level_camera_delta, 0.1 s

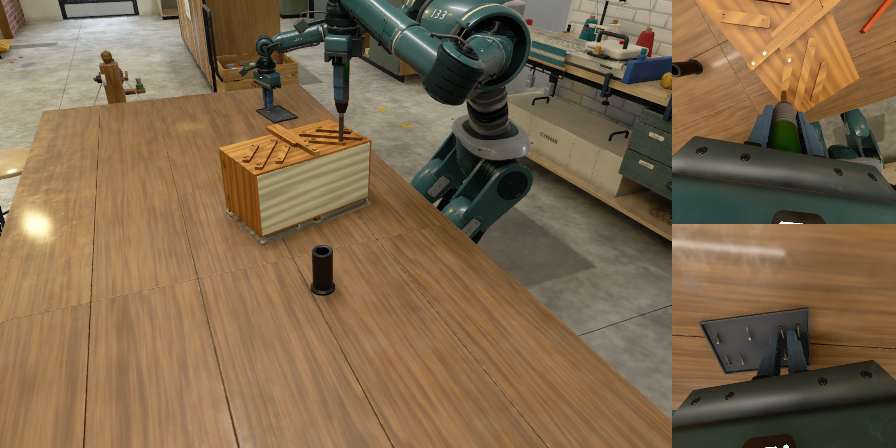R -242 587 1739, -1 100 0, -62 0 78, 11. L 12 323 1050, -1 100 -1, 23 1 97, 31. Base. Camera 1373, 0 53 85, 100 0 0

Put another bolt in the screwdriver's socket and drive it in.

R500500500 L500506500500500499470
